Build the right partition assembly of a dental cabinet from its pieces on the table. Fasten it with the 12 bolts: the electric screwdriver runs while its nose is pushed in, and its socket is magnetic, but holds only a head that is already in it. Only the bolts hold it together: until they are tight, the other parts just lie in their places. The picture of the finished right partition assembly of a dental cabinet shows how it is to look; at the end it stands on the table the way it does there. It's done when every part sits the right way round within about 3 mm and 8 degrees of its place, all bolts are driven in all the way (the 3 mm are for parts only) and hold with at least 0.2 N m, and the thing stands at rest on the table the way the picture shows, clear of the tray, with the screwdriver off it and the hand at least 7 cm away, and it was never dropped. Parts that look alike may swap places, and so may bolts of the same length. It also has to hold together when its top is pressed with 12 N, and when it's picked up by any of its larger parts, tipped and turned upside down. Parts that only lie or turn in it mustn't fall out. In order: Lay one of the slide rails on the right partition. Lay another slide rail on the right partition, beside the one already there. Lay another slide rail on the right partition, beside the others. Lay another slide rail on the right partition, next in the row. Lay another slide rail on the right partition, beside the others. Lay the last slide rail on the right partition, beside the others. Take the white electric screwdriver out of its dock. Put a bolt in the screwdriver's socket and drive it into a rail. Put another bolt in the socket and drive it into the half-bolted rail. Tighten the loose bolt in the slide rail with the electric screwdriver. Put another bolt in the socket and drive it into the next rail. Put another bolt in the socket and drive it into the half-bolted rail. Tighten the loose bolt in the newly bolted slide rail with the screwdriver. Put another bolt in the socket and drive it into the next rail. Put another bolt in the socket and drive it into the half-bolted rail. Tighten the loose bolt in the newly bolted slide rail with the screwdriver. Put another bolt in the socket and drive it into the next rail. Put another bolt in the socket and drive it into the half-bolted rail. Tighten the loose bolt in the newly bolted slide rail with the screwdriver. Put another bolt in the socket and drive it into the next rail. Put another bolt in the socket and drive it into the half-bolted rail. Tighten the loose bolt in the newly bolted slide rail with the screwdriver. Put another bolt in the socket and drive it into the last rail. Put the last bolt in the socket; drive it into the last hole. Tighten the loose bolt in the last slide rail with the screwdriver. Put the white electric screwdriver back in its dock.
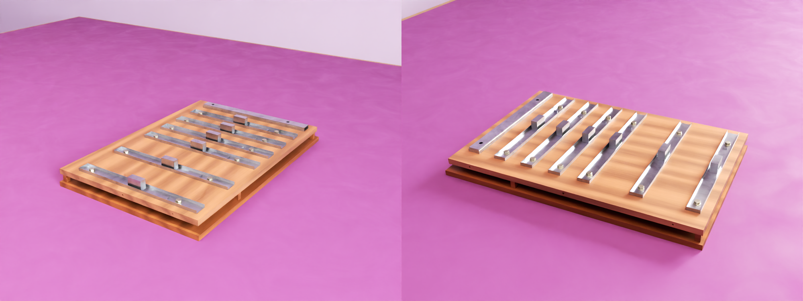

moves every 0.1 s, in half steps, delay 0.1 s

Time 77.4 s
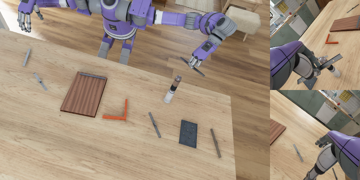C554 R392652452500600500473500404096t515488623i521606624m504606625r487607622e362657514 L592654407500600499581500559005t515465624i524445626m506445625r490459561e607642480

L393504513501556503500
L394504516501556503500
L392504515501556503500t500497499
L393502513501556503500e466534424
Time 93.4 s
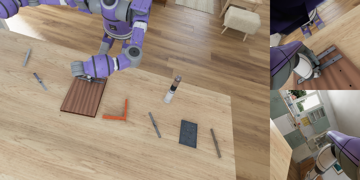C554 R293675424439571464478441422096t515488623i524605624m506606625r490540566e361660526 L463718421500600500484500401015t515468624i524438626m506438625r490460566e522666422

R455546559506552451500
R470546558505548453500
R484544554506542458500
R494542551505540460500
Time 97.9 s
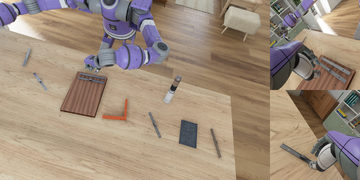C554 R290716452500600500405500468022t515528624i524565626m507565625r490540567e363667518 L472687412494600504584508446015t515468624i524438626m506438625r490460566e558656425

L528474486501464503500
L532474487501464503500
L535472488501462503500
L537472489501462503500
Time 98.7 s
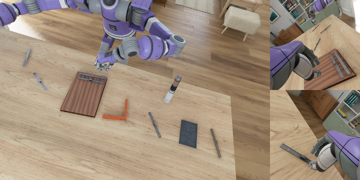C554 R290716452500600500405500468022t515528624i524565626m507565625r490540567e363667518 L488675406489599500599511499015t515468624i524438626m506438625r490460566e579650436

L549472487499462502500
L549472485499462502500
L550472483499462502500
L552472483499464502500
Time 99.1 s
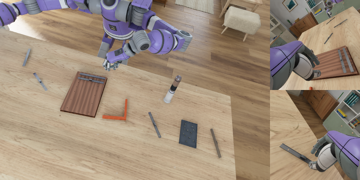C554 R290716452500600500405500468022t515528624i524565626m507565625r490540567e363667518 L498669403488599497595513527015t515468624i524438626m506438625r490460566e588647444

L554472484499464502500
L557472487499462502500
L557474487499462502500
L558472485497462501500
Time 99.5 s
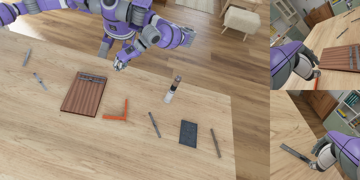C554 R290716452500600500405500468022t515528624i524565626m507565625r490540567e363667518 L510663400487599493584515553015t515468624i524438626m506438625r490460566e595646453

L558472485497464501500
L559472488497464501500
L556472489497464501500
L548478488499470502500
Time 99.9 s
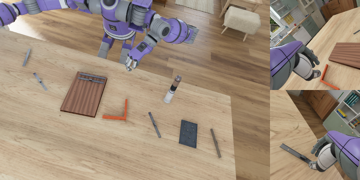C554 R291716452500600500405500468022t515528624i524565626m507565625r490540567e363667518 L523657397489599488566517573015t515468624i524438626m506438625r490460566e599646459

L539484490500478500500
L525490494500486500500
L511494497498492499500
L504498499
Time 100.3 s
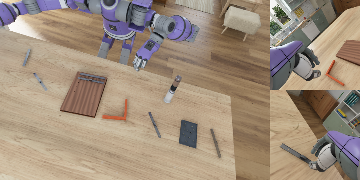C554 R290716452500600500405500468022t515528624i524565626m507565625r490540567e363667518 L529655395490598486557518580015t515468624i524438626m506438625r490460566e601646461

hold
hold
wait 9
R501502498
R501506496
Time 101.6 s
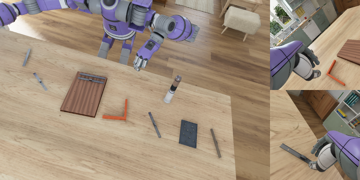C554 R291716452500600500405500468022t515528624i524565626m507565625r490540567e363668518 L529655395490598486557517580015t515468624i524438626m506438625r490460566e601646462

R502510494
R502510494
R501508492
R501508492
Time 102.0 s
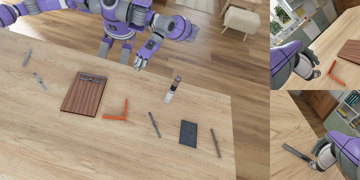C554 R291718451500600500405500468022t515528624i524565626m507565625r490540567e363668516 L529655395490598486557517580015t515468624i524438626m506438625r490460566e601646462

R501508492
R503508492
R503508492
R503510491
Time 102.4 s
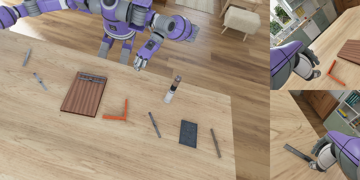C554 R291720449500600500405500468022t515528624i524565626m507565625r490540567e364669515 L529655395490598486557517580015t515468624i524438626m506438625r490460566e601646462

R503508491501498498500
R503508492
R500508494500500500500
R500508494
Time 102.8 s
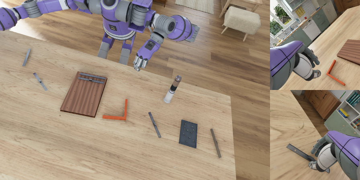C554 R292722447500600500405500468022t515528624i524565626m507565625r490540567e364670512 L529655395490598486557517580015t515468624i524438626m506438625r490460566e601646462

R501508496
R501508498
R498506499
R498506499
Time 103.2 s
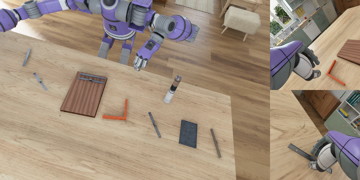C554 R292724447500600500405500468022t515528624i524565626m507565625r490540567e365671511 L529655395490598486557517580015t515468624i524438626m506438625r490460566e601646462

R500506500
R499506502
R499506502
R500508500
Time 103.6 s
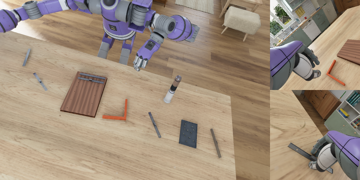C554 R291724447500600500405500468022t515528624i524565626m507565625r490540567e365671511 L529655395490598486557518580015t515468624i524438626m506438625r490460566e601646462

R500500500
hold
hold
hold
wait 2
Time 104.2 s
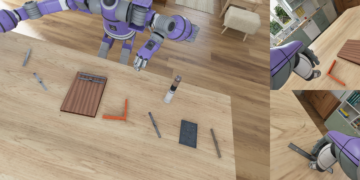C554 R292724447500600500405500468022t515528624i524565626m507565625r490540567e365671511 L529655395490598486557517580015t515468624i524438626m506438625r490460566e601646462

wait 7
R500498500t500505500i500495500m500495500
hold
Ri500494500m500495500
Rt500504500i500494500m500494500
Rt500504500i500494500m500495500
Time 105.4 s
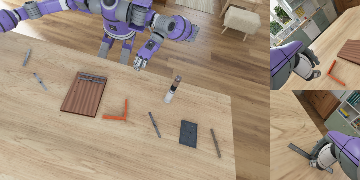C554 R292724447500600500405500468011t515533624i524559626m507559626r490540567e365671511 L529655395490598486557517580015t515468624i524438626m506438625r490460566e601646462

Rt500504500i500494500m500494500
Rt500504500i500494500m499500500
Rt500503499i499497499m499498499r500500499
Rr500500497
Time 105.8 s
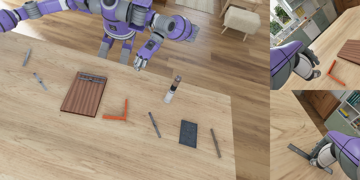C554 R291724447500600500405500468004t515536625i524553626m506556626r490540566e365671511 L529655395490598486557517580015t515468624i524438626m506438625r490460566e601646462

Rt500505499i499498499m500494499
R500502500i500499500r500500497
Rm500495499r500501498
Rr500501498
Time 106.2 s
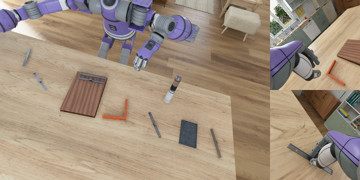C554 R291724447500600500405500468003t515536625i524553626m506555626r490541562e365671511 L529655395490598486557517580015t515468624i524438626m506438625r490460566e601646462

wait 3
Rt500503499m500498499
Rt500501500m500499500
Rt500499500i500501500m500501500
Rt500498500i500502500m500502500
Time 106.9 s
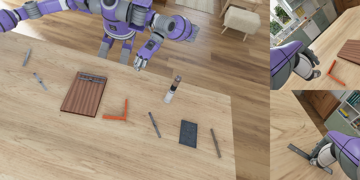C554 R291724447500600500405500468004t515535625i524553626m507555626r490541562e365671511 L529655395490598486557517580015t515468624i524438626m506438625r490460566e601646462

Rt500498500i500503500m500503500
Rt500497500i500504500m500503500
Rt500495500i500510500m500507500r500500502
Rt500498499i500510499m500505499r500499503
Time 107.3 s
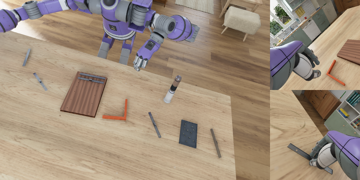C554 R292724447500600500405500468010t515532625i523556626m506558626r490541562e365671511 L529655395490598486557517580015t515468624i524438626m506438625r490460566e601646462

Ri500506499m500503499r500499503
Ri500501500r500499502
Rt500501500i500498501r500500502
hold
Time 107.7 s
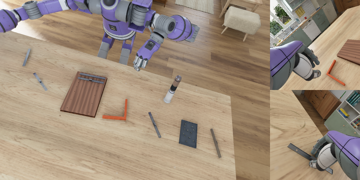C554 R292724447500600500405500468017t515531624i523563625m506562625r490540565e365671511 L529655395490598486557517580015t515468624i524438626m506438625r490460566e601646462

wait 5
R500502500
hold
R500504500
hold
R500500500
hold
hold
hold
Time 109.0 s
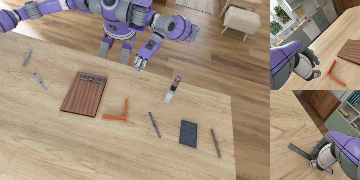C554 R292724447500600500405500468015t515532624i523562626m506562625r490540566e365671511 L529655395490598486557517580015t515468624i524438626m506438625r490460566e601646462

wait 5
R500498500t500502500i500497500m500498500
Rt500505500i500494500m500495500
hold
Rt500505500i500494500m500495500
Rt500501500i500495500m500495500
Ri500499499m500495500
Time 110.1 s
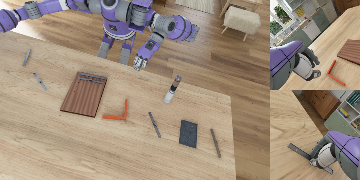C554 R292724447500600500405500468006t515536625i524556626m507557625r490540566e365671511 L529655395490598486557517580015t515468624i524438626m506438625r490460566e601646462

Rt500503499i500496498m500499499
Rt501507498m500499499r500500498
Rr500500497
Rt500506499
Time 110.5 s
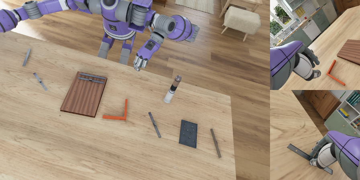C554 R292724447500600500405500468005t515535625i524555625m507556625r490540565e365671511 L529655395490598486557517580015t515468624i524438626m506438625r490460566e601646462

Rr500500497
hold
Rt501505498
R500498500
R502496501
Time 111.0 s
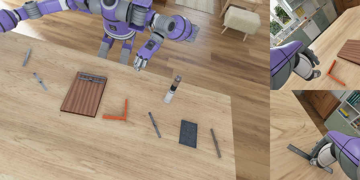C554 R292724447500600500405500468005t515536625i525555625m507556626r490540562e365671511 L529655395490598486557517580015t515468624i524438626m506438625r490460566e601646462

R502488501
R502478501
R511470497500498500500
R527468496500494500500
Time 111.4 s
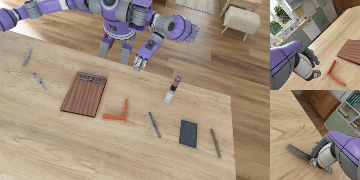C554 R292721447500600500405500468005t515536624i525555625m507556626r490540562e364670513 L529655395490598486557517580015t515468624i524438626m506438625r490460566e601646462

R549468491500490500500m499498499
R570470485500488500500
R587474480501484498500
R595476481501482498500
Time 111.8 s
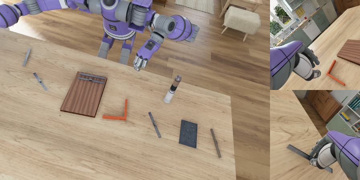C554 R304714445499600500408499461005t515536624i525555625m506556625r490540562e362667522 L529655395490598486557517580015t515468624i524438626m506438625r490460566e601646462

R599482480499482497500
R601488481499482497500
R602494479501480498500
R604498478501480498500
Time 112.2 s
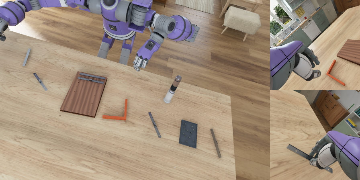C554 R325710440499600500414499449005t515536624i525555625m506556625r490540562e362664528 L529655395490598486557517580015t515468624i524438626m506438625r490460566e601646462

R604498478501482498500e500496500
R606498478501482498500
R602498479501482498500
R604502479501480498500
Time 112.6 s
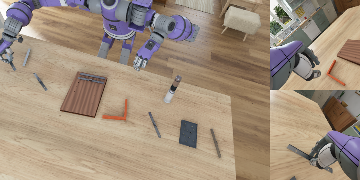C554 R348710436500600500422500437005t515536624i525555625m506556625r490540562e362665527 L529655395490598486557517580015t515468624i524438626m506438625r490460566e601646462

R600500478501480498500
R602500479501480498500
R604500478500480500500
R605500476500482500500e509528454
